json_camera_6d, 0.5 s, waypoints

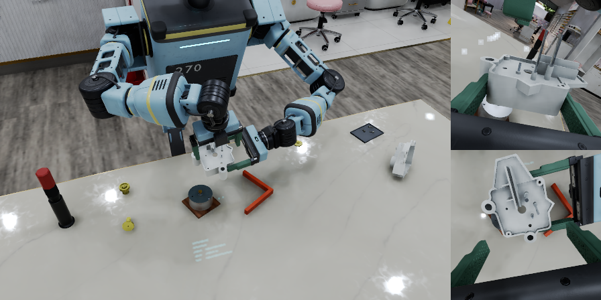R -22 -5 991, 2 53 85, 93 -32 18, 110. L -3 14 1086, -93 33 -18, -37 -79 49, 93. Camera 910, 0 -75 -67
{"right": {"position": [-0.022, -0.005, 0.991], "rotation": [-0.363, -0.784, 0.503, 0.932, -0.317, 0.177], "gripper": 0.110}, "left": {"position": [-0.003, 0.014, 1.086], "rotation": [-0.020, -0.521, -0.854, -0.373, -0.788, 0.490], "gripper": 0.093}}

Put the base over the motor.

{"right": {"position": [-0.022, 0.039, 1.058], "rotation": [-0.363, -0.791, 0.492, 0.932, -0.320, 0.173], "gripper": 0.110}, "left": {"position": [-0.003, 0.013, 1.086], "rotation": [-0.018, -0.521, -0.853, -0.372, -0.789, 0.490], "gripper": 0.083}}
